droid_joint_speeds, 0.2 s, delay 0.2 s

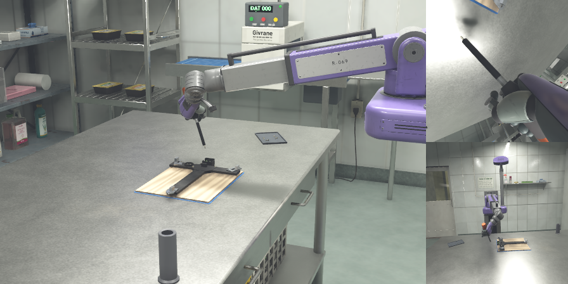R joints -7 79 186 -53 -65 -31, 758 -97 156, -8 -96 -28, 75 12 -65, 0, tips 36 65 102, 19 32 74, 5 29 74, -9 25 70, -20 27 71. Torso joints 684. Base. Camera -70 1789 652, 37 -89 -28, -92 -38 -1

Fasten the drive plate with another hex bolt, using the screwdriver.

[-0.30, -0.05, 0.045, -0.41, 0.17, 0.44, 1.00, 0.000, 0.000, 0.000, 0.000, 0.000, 0.000, 0.007, -0.007, 0.001, 0.000, 0.000, 0.000, 0.000, 0.000, 0.000, 0.000, 0.000, 0.000, 0.00]
